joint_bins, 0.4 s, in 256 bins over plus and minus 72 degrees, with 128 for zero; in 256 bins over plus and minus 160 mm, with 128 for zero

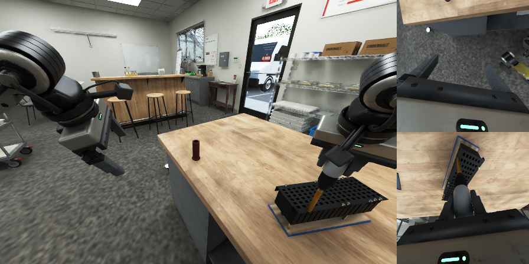R joints 132 47 -114 117 -86 88 -85, 436 -226 270, 36 -22 -91, 51 86 -1, 35. L joints 97 76 -58 134 -83 103 -1, 346 280 290, 42 0 -91, -78 -51 -36, 108. Torso joints 335. Base. Camera 128 23 478, 87 22 -45, 24 -97 0

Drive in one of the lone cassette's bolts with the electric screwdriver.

128 128 128 128 128 128 128 57 128 128 128 128 128 128 128 250 128 128 128 128
